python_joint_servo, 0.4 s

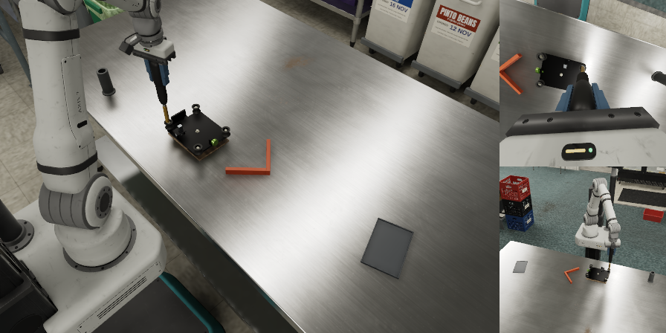R joints -33 18 110 0 53 16, 452 258 220, -1 0 -100, -29 96 0, 34. Torso joints 460. Base. Camera -43 -594 923, 47 46 -75, 70 -72 -1
arm.servo_j([-0.582, 0.305, 1.928, -0.001, 0.920, 0.285])
arm.gripper.move(0.034)
torso.move(0.460)
base.move(0.000, 0.000, 0.000)

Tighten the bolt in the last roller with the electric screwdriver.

arm.servo_j([-0.582, 0.320, 1.924, -0.001, 0.918, 0.285])
arm.gripper.move(0.000)
